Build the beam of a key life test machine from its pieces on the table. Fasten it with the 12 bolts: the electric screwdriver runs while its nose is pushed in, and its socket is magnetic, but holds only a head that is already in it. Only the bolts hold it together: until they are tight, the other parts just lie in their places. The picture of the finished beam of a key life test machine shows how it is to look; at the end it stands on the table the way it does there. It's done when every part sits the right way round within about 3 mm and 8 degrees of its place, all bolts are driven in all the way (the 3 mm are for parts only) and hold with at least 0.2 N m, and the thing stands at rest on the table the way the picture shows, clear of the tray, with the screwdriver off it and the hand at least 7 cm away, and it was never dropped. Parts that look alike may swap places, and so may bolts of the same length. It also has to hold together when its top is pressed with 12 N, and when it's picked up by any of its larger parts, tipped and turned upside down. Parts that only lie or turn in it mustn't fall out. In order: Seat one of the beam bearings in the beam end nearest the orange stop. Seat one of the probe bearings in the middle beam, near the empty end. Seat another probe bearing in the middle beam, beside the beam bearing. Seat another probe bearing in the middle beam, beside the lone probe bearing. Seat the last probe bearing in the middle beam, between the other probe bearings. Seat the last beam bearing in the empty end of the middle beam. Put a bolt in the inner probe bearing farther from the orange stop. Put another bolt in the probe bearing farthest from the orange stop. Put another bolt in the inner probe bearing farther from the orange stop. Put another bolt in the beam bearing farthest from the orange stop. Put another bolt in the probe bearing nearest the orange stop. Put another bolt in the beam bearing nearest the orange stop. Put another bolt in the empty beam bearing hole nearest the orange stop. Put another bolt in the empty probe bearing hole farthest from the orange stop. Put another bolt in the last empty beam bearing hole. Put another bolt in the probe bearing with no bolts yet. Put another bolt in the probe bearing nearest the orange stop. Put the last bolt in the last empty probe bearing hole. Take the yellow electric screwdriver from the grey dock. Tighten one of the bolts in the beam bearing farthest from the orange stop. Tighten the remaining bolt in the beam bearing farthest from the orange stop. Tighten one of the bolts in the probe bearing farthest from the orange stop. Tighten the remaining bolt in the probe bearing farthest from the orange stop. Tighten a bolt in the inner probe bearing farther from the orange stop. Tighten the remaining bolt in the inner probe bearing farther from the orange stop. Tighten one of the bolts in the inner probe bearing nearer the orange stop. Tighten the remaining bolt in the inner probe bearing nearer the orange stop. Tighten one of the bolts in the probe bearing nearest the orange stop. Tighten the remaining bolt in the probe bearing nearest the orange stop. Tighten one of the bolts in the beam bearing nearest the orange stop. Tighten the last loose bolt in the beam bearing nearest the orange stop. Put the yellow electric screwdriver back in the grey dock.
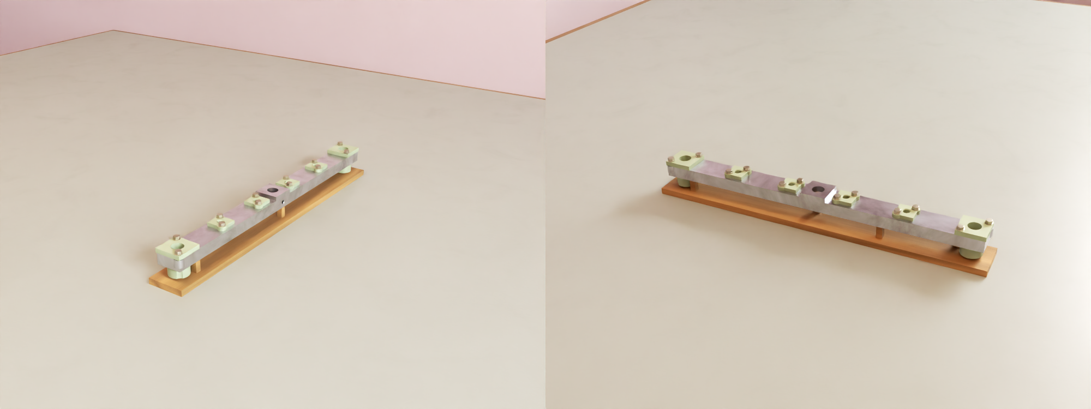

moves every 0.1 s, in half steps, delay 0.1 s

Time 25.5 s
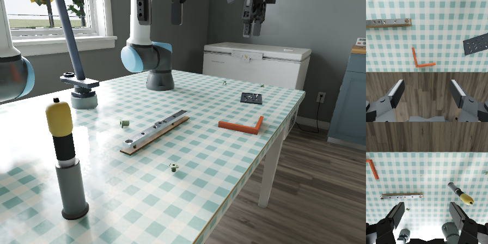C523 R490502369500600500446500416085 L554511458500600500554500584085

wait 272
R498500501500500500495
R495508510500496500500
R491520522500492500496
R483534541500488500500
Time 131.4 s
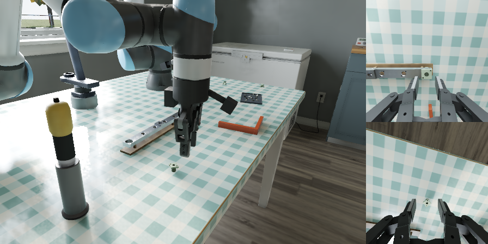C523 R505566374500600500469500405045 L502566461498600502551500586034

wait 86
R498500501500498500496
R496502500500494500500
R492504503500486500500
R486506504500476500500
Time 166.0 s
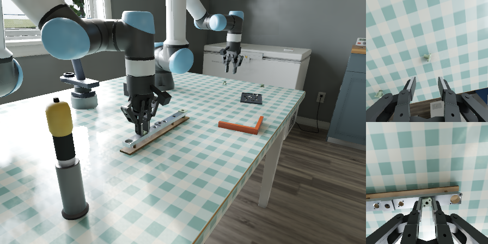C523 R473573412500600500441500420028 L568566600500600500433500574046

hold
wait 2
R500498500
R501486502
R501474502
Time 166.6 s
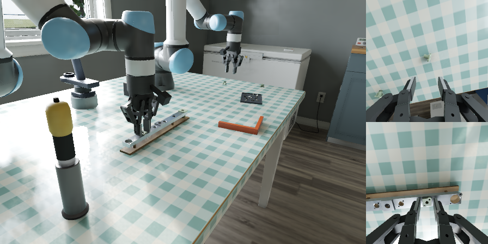C523 R473573412500600500441500420027 L568566600500600500433500574046

R500470500
R500472500
R500482500
hold
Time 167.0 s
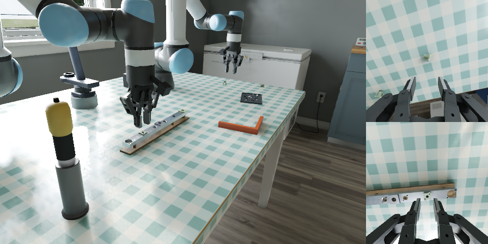C523 R473567413501600500441500420027 L568566600500600500433500574046

hold
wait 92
L500500500500504500500
L498500497501514502500
L497502495500528504492
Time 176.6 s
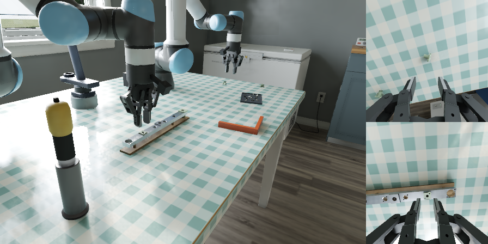C523 R473567413500600500441500420027 L568566600500600500434500575046

L495502492500546504500
L494504490501560506500
L494506487501568509500
L493506485501570509494
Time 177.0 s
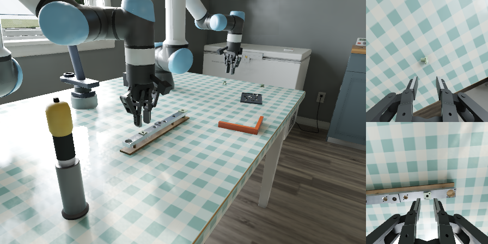C523 R473567413500600500441500420027 L567567598496600502468497595038

L491506486500570507500
L491506486501570506500
L494506487503570508500
L494504487501570509496
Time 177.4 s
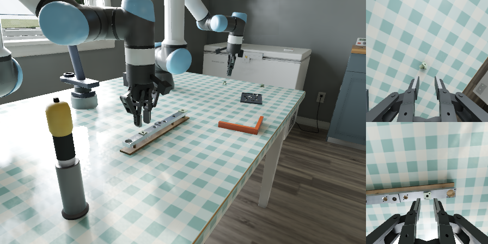C523 R473567413500600500441500420027 L565568595493600505516496599032

L494506487501570509500
L493506488503568508500
L491506486501566506500
L493510488501558506500
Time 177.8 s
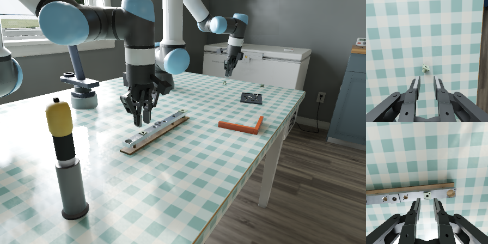C523 R473567413500600500441500420027 L564569592491599512564497576028

L495520492500542504500
L497526495499524503500
L498524497
L499516498500502500500
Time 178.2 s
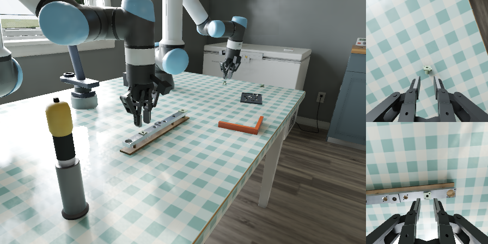C523 R473567413500600500441500420027 L562573590492599515586500551028

L500508500
hold
L500500500
hold
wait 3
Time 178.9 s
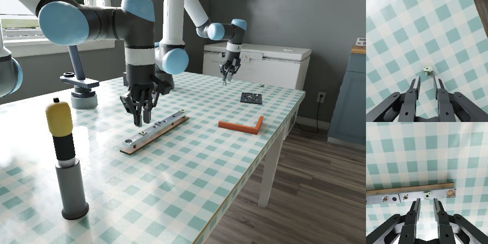C523 R473567413500600500441500420027 L562575590492599515586500550028

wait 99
L500504500
L501510502
L501518502
L500522500
L497520499
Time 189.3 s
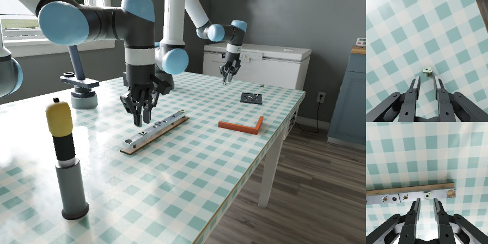C523 R473567413500600500441500420027 L563577591492599515586500550028

L500512500
L500506500
hold
hold
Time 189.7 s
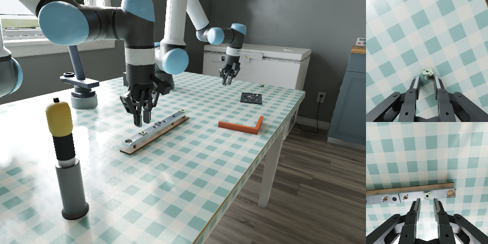C523 R473567413500600500441500420027 L562580590492599515586500550028

L500500500500500500479
hold
hold
hold
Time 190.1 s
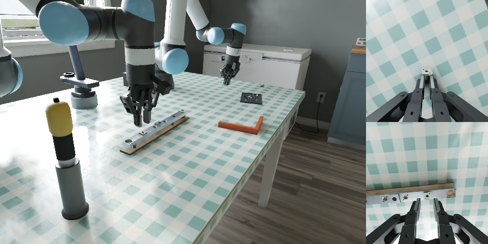C523 R473567413500600500441500420027 L562580590492599515586500550010

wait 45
L500502500
hold
hold
hold
hold
hold
hold
hold
hold
hold
hold
hold
hold
hold
hold
R500492496 L500494500
R496484490 L500484500
R493470485 L501468502
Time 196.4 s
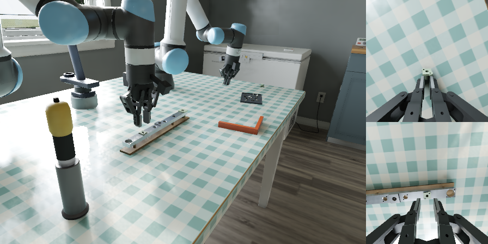C523 R473566412500600500441500420027 L562580590491599515586500550010

R489458483502502499504 L500456500
R498446497503504493500 L496450490501498502500
R512442516504506488500 L490454476500494504500
R531438535507510484500 L484464451499486510500
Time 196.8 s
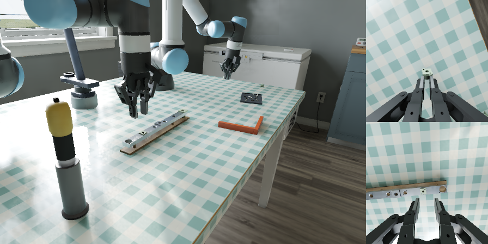C523 R471557410503600501439503420031 L562571590491598515586500551010

R543436546509514480500 L480476427500478514500
R551436551509514478500 L474484410499472517500
R554434556508514476500 L467488403500470519500
R552432557508514476500 L467488403498470520500
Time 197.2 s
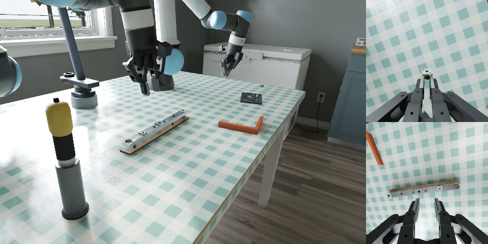C523 R480543419518598506434516427031 L557565575481597513577507563010

R551428555511514476500 L469486401497470518500
R553428554511514476500 L471484400497470518500
R556432555510514475500 L472482402498470520500
R552446550509512478500 L470482403497470521500
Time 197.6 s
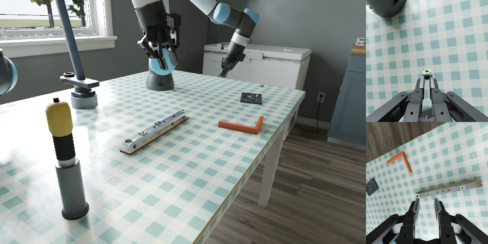C523 R492527432535593509430533436031 L551562553466594507560516579010

R547464541507510481500 L469484401496470519500
R540492529504506488500 L467486398496468519500
R531518516503502493500 L468486400497468518500
R526532507 L469486401498470520500
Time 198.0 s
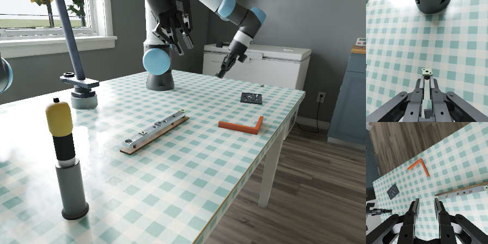C523 R502519441547587510431544443031 L544558531453588497538523590010

R522536505 L469486399497470521500
R515528502 L469484399496468519500
R509516499 L471484400497468518500
R504508500 L471484400497470518500
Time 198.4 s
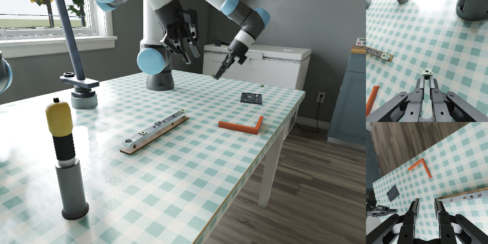C523 R507526442548587511431545444031 L537554509443581485513527595010

L468486397496468519500
R500500500 L467488398496468519500
L468486397497468518500
L469488399497468518500
